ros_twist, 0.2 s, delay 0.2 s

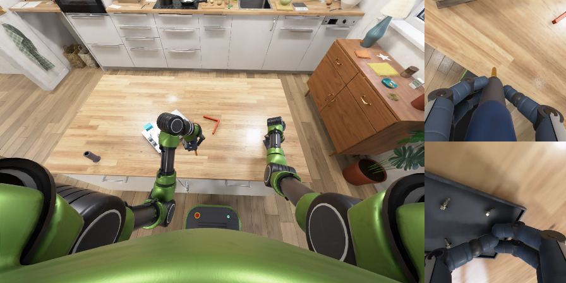R 617 -391 4, 29 -4 -96, 71 68 19, 0, tips 0 -5 128, 12 5 129, -12 4 129. L 441 105 240, 0 0 -100, 50 -86 -1, 19, tips 0 17 145, 12 -18 146, -12 -20 146. Base. Camera 101 2 876, 50 2 -87, 4 -100 0

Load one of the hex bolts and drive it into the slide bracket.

right_twist: {linear: {x: 0.000, y: 0.000, z: 0.000}, angular: {x: 0.00, y: 0.00, z: 0.00}}
right_gripper: {position: 0.000}
right_thumb: {thumb_x: 0.000, thumb_y: 0.000, thumb_z: 0.000}
right_index: {index_x: 0.000, index_y: 0.000, index_z: 0.000}
right_middle: {middle_x: 0.000, middle_y: 0.000, middle_z: 0.000}
left_twist: {linear: {x: 0.000, y: 0.000, z: 0.000}, angular: {x: 0.00, y: 0.00, z: 0.00}}
left_gripper: {position: 0.004}
left_thumb: {thumb_x: 0.000, thumb_y: 0.000, thumb_z: 0.000}
left_index: {index_x: 0.000, index_y: 0.000, index_z: 0.000}
left_middle: {middle_x: 0.000, middle_y: 0.000, middle_z: 0.000}
cmd_vel: {linear: {x: 0.000, y: 0.000}, angular: {z: 0.00}}
